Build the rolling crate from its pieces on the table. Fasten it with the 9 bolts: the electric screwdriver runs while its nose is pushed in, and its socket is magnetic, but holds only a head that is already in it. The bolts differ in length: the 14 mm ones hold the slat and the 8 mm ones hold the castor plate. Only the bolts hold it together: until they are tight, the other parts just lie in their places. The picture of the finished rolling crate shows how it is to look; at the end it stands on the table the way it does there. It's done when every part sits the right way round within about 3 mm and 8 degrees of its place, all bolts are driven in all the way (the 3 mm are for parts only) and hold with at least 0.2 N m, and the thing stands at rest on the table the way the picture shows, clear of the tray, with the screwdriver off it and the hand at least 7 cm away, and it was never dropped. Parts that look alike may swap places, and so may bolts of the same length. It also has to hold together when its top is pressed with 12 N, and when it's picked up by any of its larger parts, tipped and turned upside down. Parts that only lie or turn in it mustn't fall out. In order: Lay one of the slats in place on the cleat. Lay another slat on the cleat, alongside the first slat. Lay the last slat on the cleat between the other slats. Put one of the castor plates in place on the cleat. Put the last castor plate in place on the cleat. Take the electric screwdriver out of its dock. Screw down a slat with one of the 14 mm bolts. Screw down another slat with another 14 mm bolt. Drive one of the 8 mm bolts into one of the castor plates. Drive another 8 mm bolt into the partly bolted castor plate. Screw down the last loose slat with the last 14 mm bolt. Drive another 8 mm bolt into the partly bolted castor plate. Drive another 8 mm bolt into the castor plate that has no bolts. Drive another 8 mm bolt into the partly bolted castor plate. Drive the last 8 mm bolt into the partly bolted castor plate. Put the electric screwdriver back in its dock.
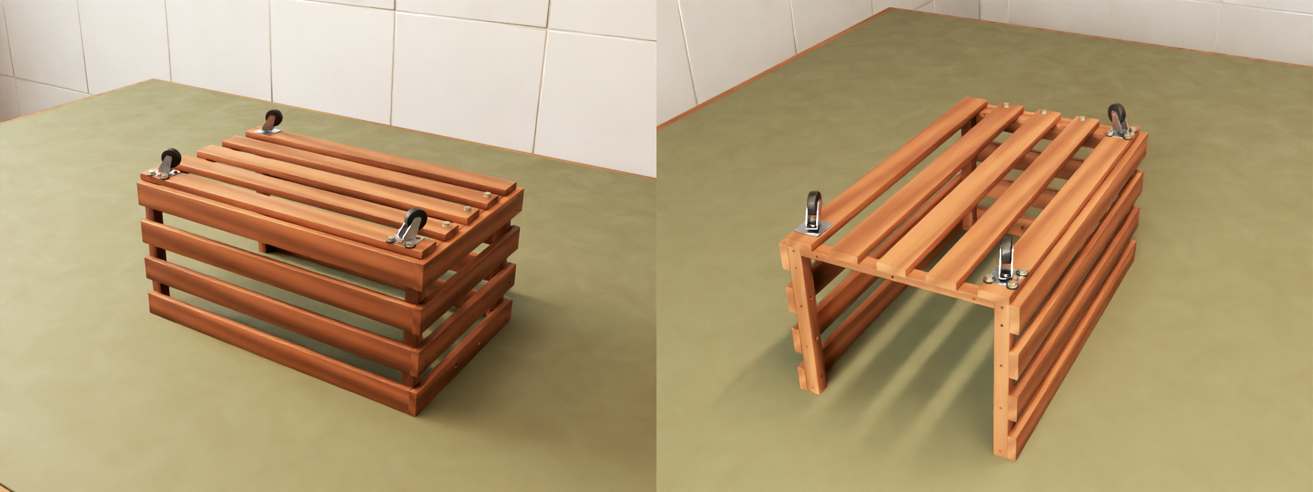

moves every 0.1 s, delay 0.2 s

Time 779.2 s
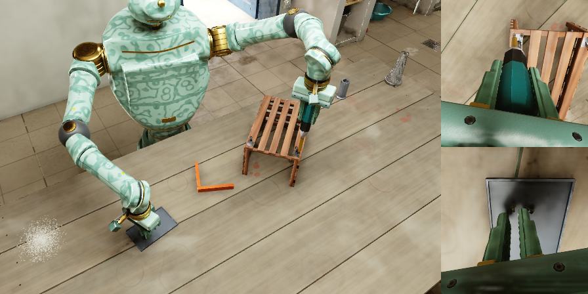C546 R439756397500600499417500556011e386690445 L565680453500600501412500548029e561638524

hold
hold
hold
hold
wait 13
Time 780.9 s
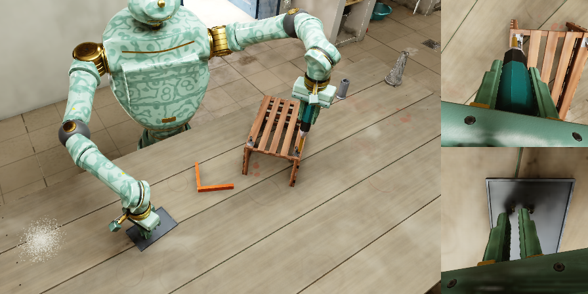C546 R439756397500600499417500556011e386690445 L565680453500600501412500548029e561638524

hold
hold
hold
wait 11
R500499501500500500497
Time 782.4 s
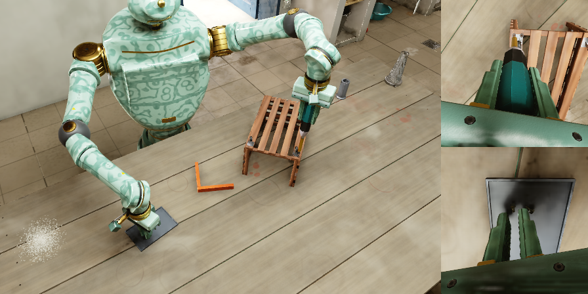C546 R439756397500600499417500556011e386690445 L565680453500600501412500548029e561638524

R500501501500503500500 L499499500
R501504501500506500500 L500500500
R501506501500506500500 L500501500
R500506501500504500500 L499502501
R499504501 L499503501
